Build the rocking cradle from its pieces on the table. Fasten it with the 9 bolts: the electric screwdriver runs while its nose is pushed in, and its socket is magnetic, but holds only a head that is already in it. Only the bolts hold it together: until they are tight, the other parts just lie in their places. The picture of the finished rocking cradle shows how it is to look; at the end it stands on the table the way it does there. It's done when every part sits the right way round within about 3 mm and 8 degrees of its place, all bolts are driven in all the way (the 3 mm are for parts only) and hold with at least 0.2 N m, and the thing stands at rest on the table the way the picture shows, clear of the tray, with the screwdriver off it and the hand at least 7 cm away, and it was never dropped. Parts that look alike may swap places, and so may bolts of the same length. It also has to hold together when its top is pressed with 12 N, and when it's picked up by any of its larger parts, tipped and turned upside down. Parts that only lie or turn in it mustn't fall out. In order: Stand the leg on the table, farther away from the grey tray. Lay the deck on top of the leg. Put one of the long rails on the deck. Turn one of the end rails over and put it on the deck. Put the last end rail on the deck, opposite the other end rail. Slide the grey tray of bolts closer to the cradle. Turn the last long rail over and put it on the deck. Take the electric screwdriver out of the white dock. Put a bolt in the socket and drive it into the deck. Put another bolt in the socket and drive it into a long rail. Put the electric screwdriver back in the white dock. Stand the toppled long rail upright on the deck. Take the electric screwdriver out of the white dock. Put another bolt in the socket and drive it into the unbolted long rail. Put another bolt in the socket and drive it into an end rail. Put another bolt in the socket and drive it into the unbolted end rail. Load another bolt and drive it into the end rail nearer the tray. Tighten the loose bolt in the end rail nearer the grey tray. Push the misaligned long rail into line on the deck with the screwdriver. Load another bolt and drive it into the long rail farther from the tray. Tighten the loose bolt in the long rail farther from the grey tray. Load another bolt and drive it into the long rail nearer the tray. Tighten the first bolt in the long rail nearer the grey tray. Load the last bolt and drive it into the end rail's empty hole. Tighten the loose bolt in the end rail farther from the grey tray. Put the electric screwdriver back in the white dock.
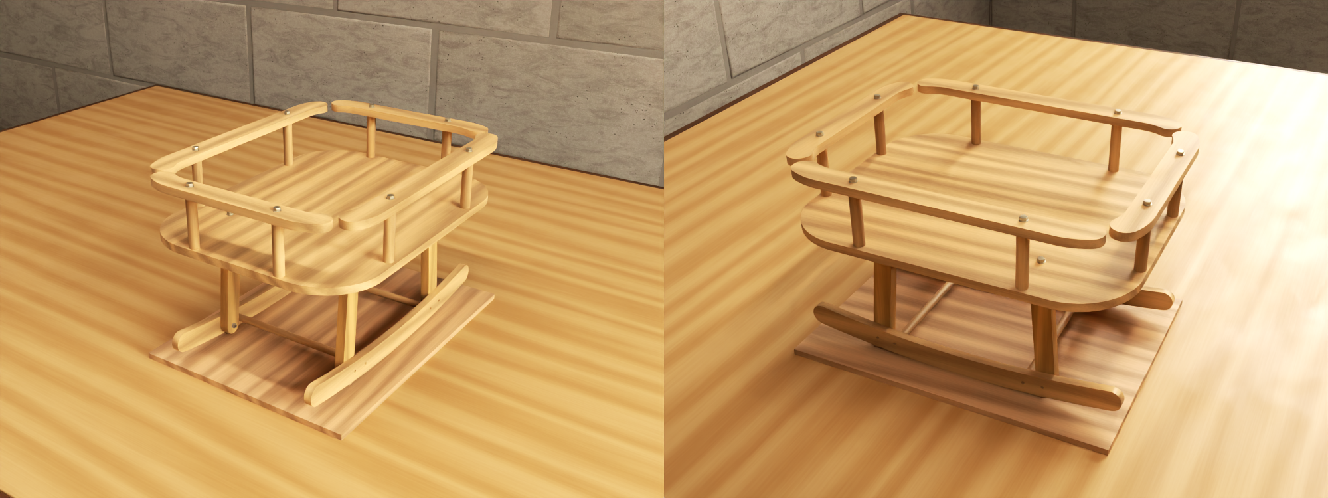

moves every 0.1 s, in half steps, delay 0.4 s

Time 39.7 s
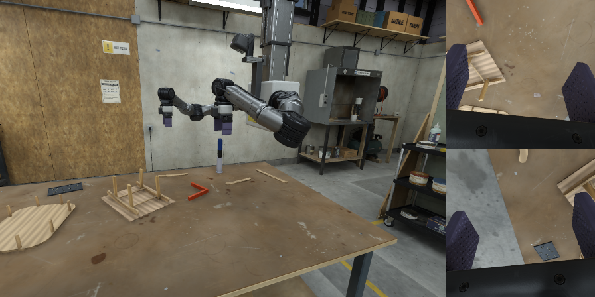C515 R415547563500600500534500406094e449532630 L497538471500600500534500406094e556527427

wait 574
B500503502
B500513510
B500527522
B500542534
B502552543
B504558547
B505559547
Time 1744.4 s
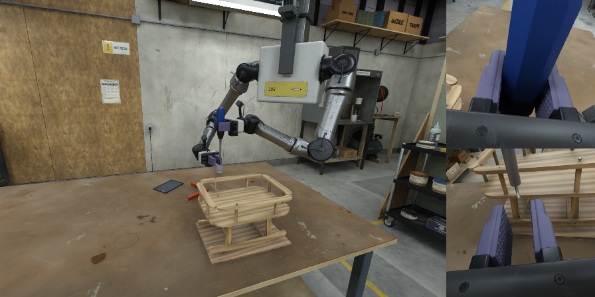C515 R492576483553501415415499447022e485542595 L490533476412501452452501588032e603556471

R500468424490522495500 L476486406
R502470417492522497500 L474496407
R505470417492522497500 L474502407
R503470418492520497500 L474506404
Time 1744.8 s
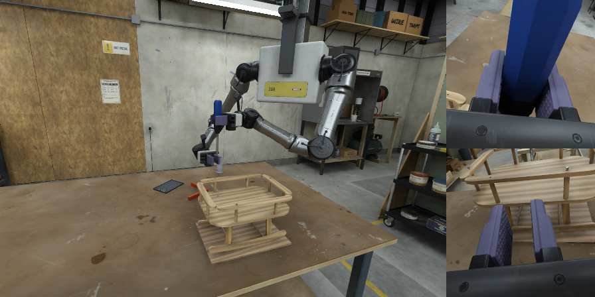C515 R490574479546497411411499454022e490546593 L486525465412501452452501588032e599552462

R503478432492520497500 L474512404
R501490453492520497500 L474520407
R501500477493516498500 L478534420
R499502493497508500500 L481548438
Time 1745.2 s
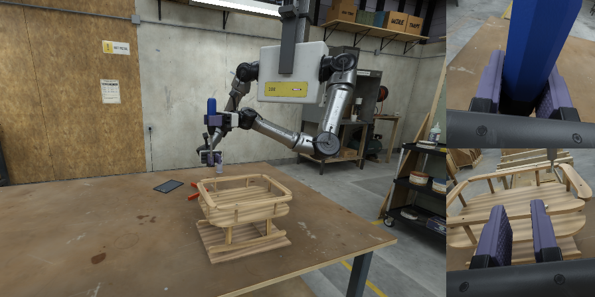C515 R491567462531490405405499469022e496553582 L481523444412501452452501588032e598546450

R497500500 L486554461
L491550481
L497536494
L501518499
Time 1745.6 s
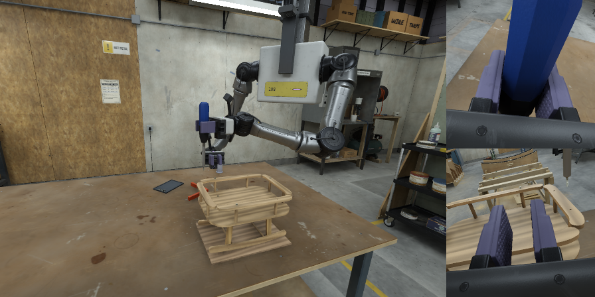C515 R491564451518483403402500482022e505558573 L475528424412501452452501588032e596541443

hold
L499498499
hold
hold
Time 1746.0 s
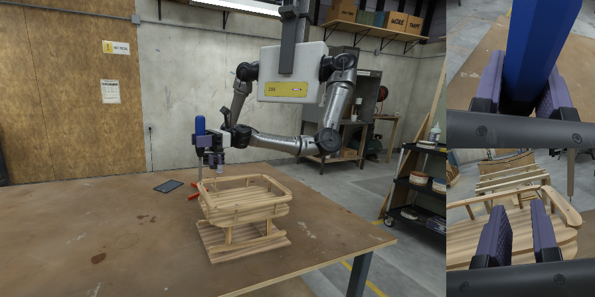C515 R491564451517483403401499483022e506558573 L473537419412501452452501588032e595543446

hold
hold
hold
hold
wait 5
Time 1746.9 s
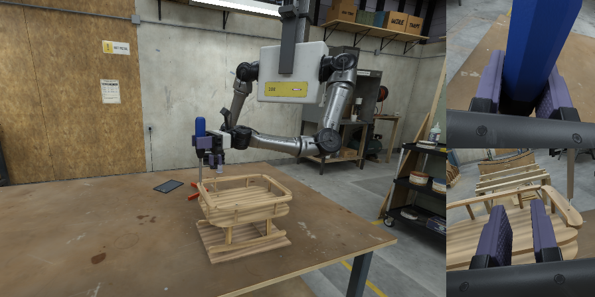C515 R491564451517483403401499483022e506558573 L473538419413501452452501587032e595543446

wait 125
L501502501
L503504503
L503504503
L504504502
hold
L500500500
hold
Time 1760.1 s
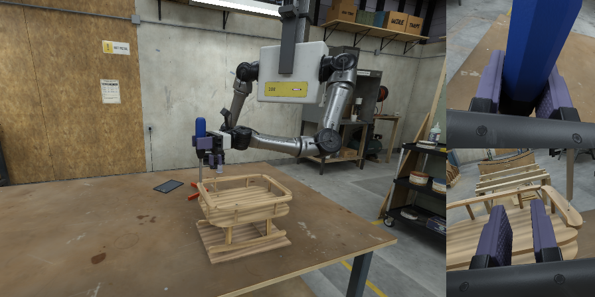C515 R491564451517483403401499483022e506558573 L474539419413501452452501587032e595543447

hold
hold
hold
hold
